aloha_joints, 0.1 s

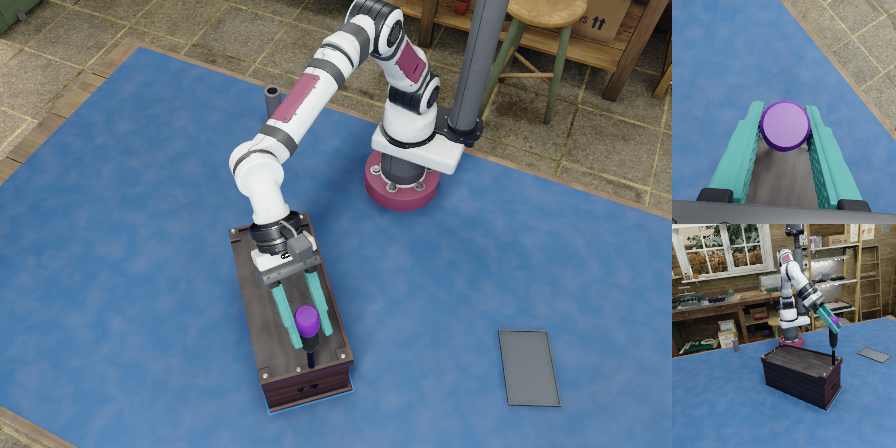R joints 9 29 76 20 69 86, 542 45 305, 40 48 -78, 77 -64 0, 35. Camera 835 221 1068, -51 -24 -82, -42 91 0
[0.160, 0.504, 1.331, 0.347, 1.205, 1.496, 0.43]

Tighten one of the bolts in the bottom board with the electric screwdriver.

[0.160, 0.502, 1.341, 0.355, 1.194, 1.493, 0.31]
